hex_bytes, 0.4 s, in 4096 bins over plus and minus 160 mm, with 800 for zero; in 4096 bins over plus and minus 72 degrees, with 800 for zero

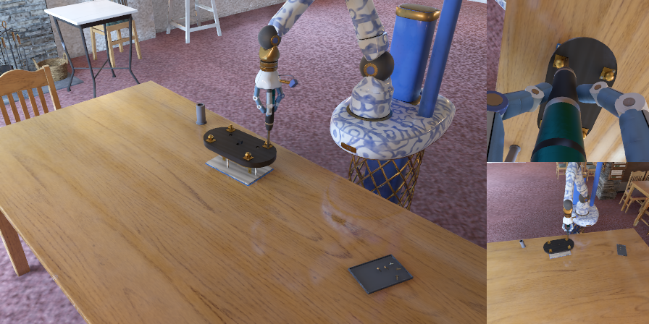R 83 679 1385, 0 100 -1, -84 0 -54, 21, tips 0 -25 145, 16 7 145, -11 5 146. Base. Camera 933, 0 54 84, 100 0 0

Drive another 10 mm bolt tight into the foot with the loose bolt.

82082D743800800800F4580080080080C80380D800800800800800800
